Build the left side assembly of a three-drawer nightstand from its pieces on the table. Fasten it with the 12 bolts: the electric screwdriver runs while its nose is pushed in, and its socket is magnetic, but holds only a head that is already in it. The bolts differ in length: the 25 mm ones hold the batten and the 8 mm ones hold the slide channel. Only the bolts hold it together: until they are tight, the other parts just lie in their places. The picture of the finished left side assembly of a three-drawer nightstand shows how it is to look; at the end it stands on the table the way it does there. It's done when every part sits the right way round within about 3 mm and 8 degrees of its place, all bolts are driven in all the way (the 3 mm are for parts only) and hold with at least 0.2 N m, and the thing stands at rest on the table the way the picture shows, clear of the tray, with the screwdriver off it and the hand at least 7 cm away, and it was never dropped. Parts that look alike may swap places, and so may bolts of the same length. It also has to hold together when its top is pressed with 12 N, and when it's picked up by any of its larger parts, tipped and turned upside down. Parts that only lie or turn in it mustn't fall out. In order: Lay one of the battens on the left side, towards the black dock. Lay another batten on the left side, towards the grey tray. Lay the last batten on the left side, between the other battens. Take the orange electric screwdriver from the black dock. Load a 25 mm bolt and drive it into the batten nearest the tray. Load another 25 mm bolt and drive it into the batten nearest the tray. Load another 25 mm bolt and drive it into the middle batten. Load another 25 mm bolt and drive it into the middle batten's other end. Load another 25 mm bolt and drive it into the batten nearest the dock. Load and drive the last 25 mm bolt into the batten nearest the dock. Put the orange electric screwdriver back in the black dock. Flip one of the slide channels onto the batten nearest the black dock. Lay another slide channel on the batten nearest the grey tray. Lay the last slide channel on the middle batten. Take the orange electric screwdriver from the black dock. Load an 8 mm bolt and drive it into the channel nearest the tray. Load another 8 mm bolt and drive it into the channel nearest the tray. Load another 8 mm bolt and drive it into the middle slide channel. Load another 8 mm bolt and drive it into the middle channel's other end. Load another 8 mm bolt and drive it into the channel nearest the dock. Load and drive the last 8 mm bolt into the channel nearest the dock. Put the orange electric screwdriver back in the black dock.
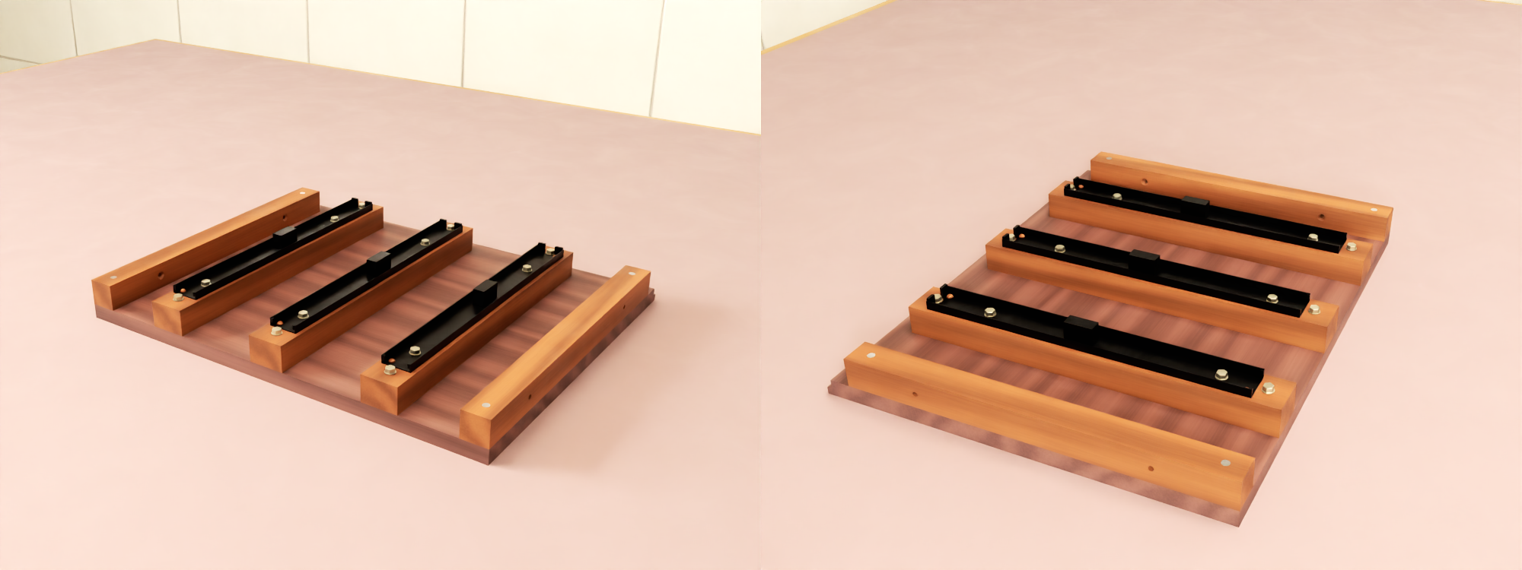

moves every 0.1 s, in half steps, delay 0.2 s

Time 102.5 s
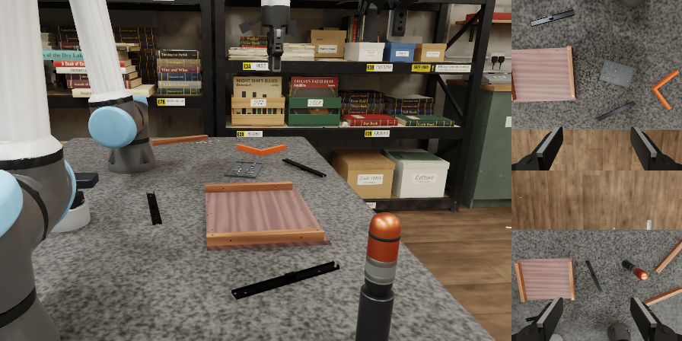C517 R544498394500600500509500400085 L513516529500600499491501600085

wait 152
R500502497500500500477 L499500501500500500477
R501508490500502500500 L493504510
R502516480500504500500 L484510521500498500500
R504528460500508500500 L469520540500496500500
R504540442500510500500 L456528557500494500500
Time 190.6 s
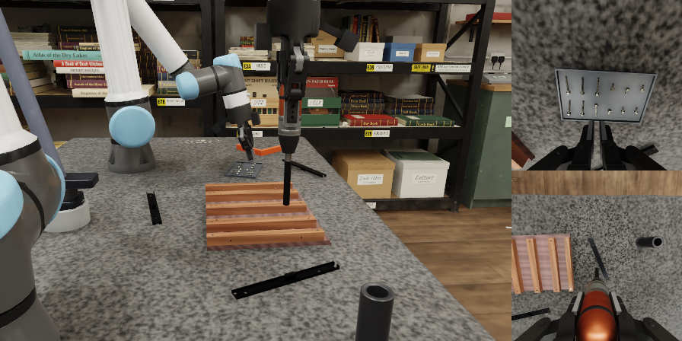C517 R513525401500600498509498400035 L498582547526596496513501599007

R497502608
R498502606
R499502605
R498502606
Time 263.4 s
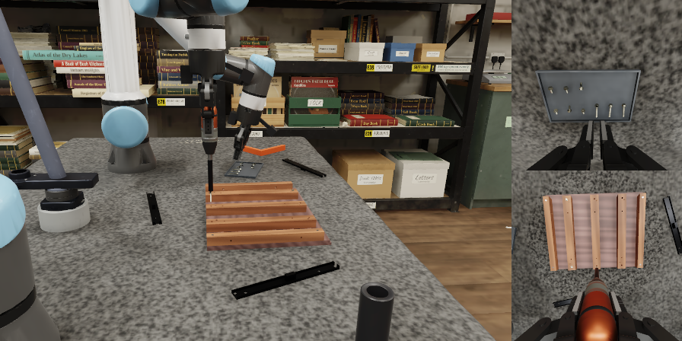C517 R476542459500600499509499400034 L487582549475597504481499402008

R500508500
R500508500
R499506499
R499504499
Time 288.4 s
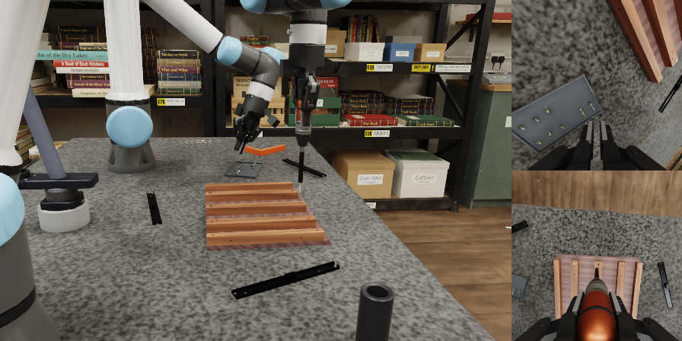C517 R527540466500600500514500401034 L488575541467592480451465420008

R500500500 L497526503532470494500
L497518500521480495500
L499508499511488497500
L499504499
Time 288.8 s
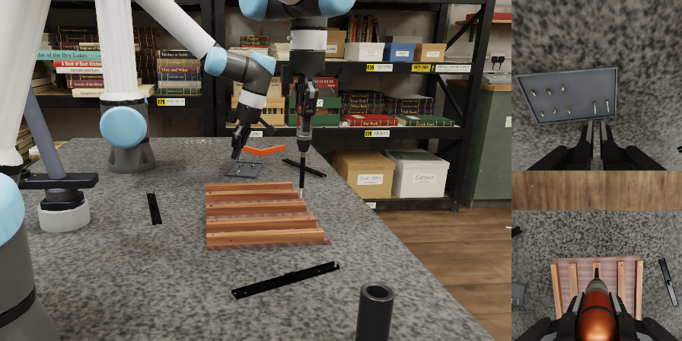C517 R527542466500600499509499400034 L486581543473596500478494403008

L500502500501500499500
hold
hold
hold
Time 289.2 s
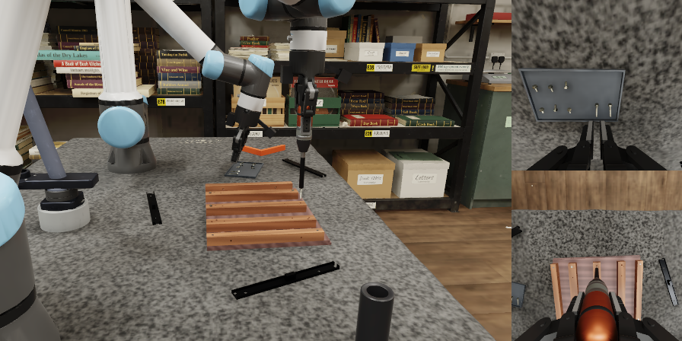C517 R527542466500600499509499400034 L486582543474597504483499401008

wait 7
R500502500
R499508499
R499510499
R500508500
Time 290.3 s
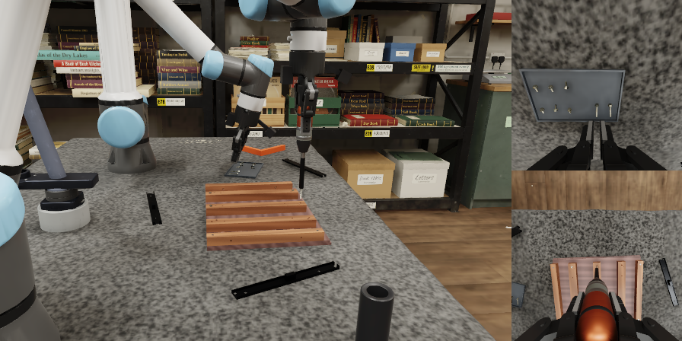C517 R527543466500600499509499400034 L486582543474597504483499402008

R501506501
R500504500
R500502500
R500502500
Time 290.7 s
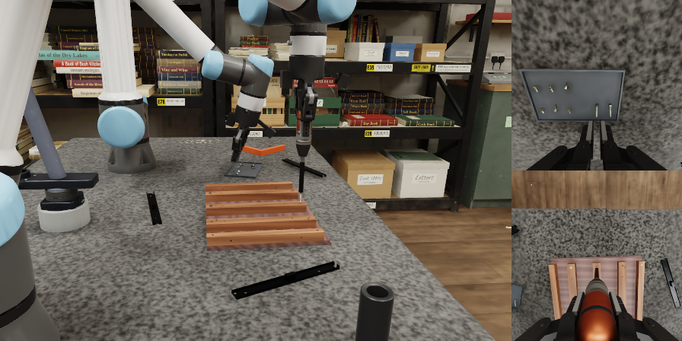C517 R527545466500600499509499400034 L486582543474597504483499401008

hold
hold
hold
hold
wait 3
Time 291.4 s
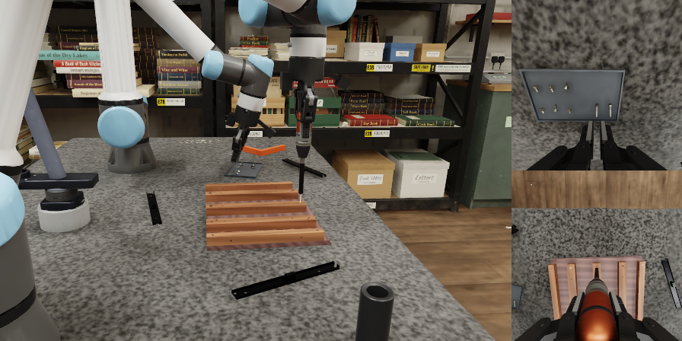C517 R527546466500600499509499400034 L486582543474597504483499401008

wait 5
R500502500
R500506500
R500510500
R500510500
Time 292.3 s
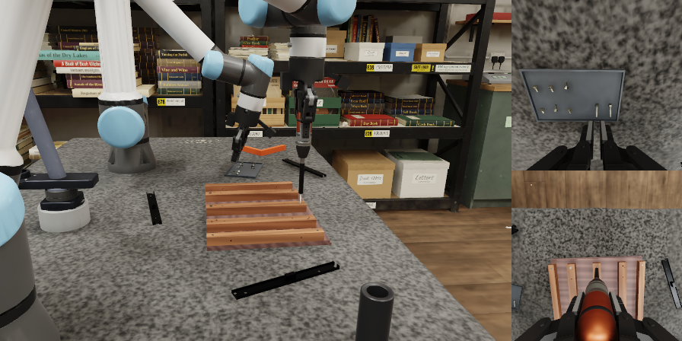C517 R527546466500600499509499400034 L486582543474597504483499401008

R500510500
R500510500
R500510500
R500510500
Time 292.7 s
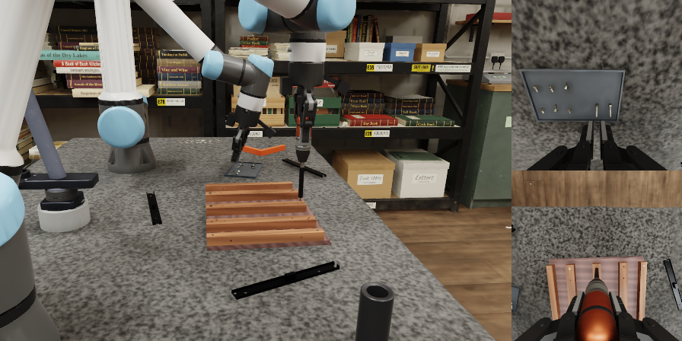C517 R527548466500600499509499400034 L486582543474597504483499402008

R500510500
R499512499
hold
R499508499
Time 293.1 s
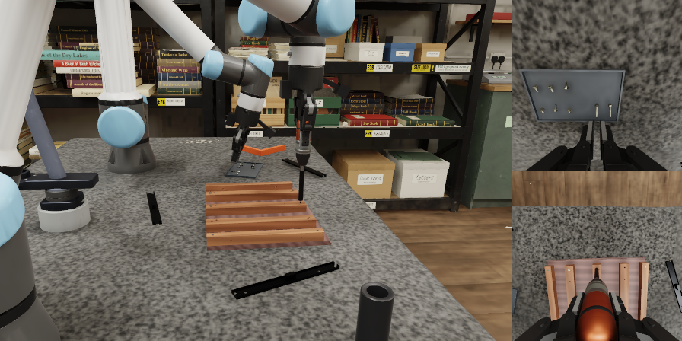C517 R527550466500600499509499400034 L486582543475597504483499402008

R499508499
R496510499
hold
hold
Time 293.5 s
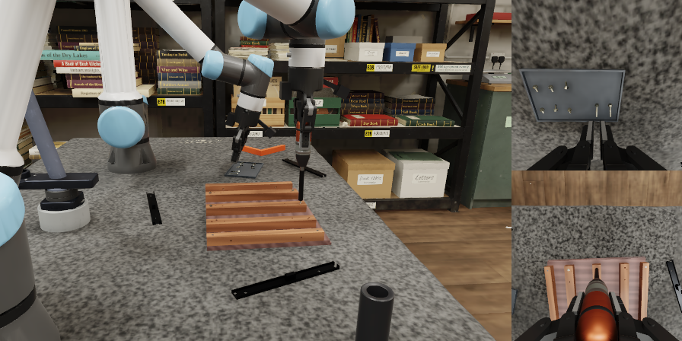C517 R527551466500600500509500400034 L486582543475597504483499401008

R499508499
hold
hold
hold
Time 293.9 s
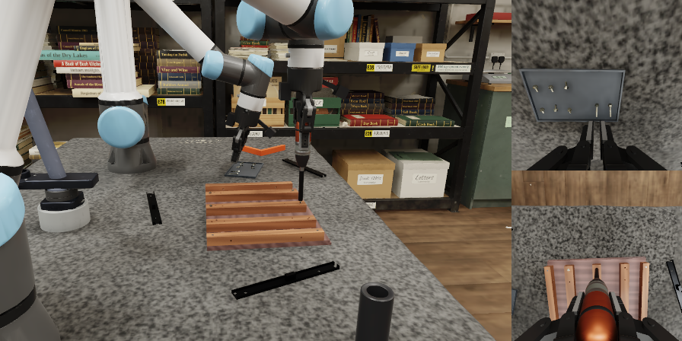C517 R527551466501600500509500400034 L486582543474597504483499401008

hold
hold
R499510499
hold
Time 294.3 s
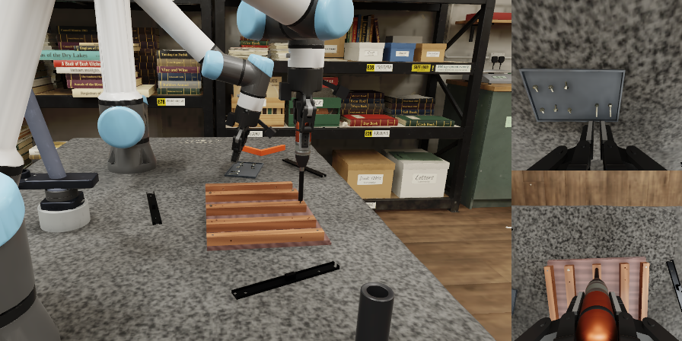C517 R527551466501600500509500400034 L486582543475597504483499402008

hold
hold
R499510499
hold
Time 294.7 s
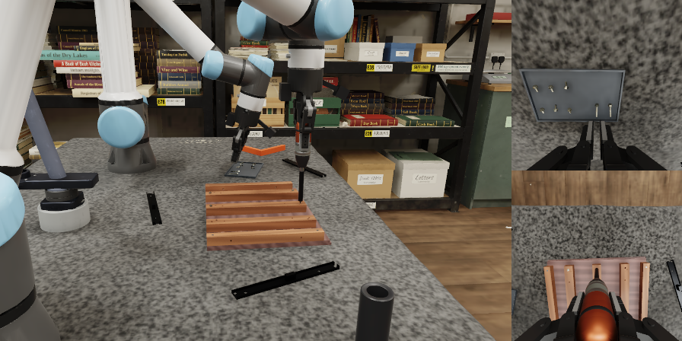C517 R527551465501600500509500400034 L486582543475597504483499401008

hold
hold
R499510499
hold
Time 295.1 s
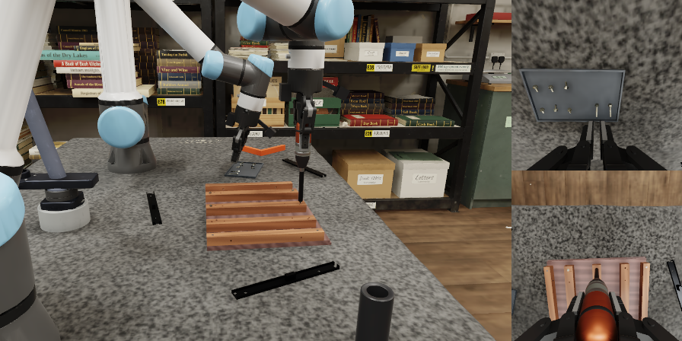C517 R527551465501600500509500400034 L486582543475597504483499401008

hold
hold
R497510500
hold
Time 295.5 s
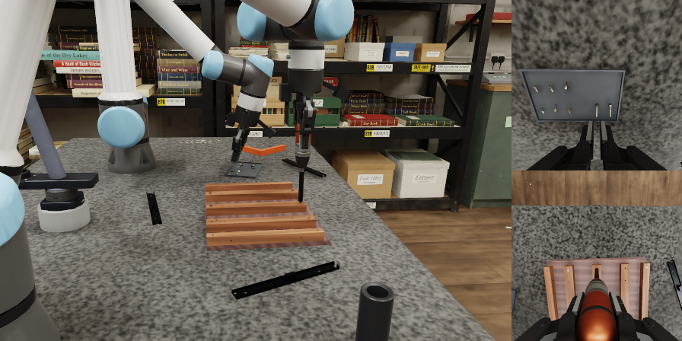C517 R527551465501600500509500400034 L486582543475597504483499401008

hold
R499510499
hold
hold
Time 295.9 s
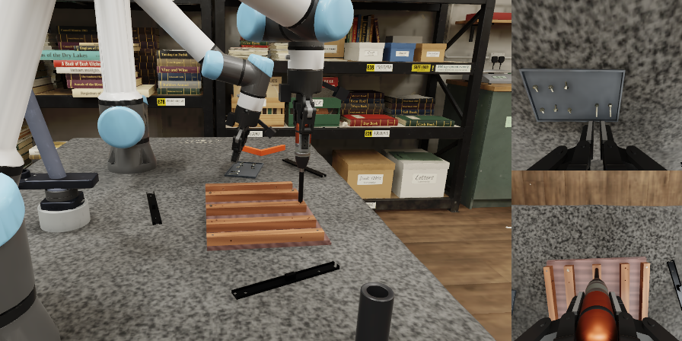C517 R527552466501600500509500400034 L486582543475597504483499401008

L500504500
L500516500501502501500
L500526500
R499510499 L501530499501504501500
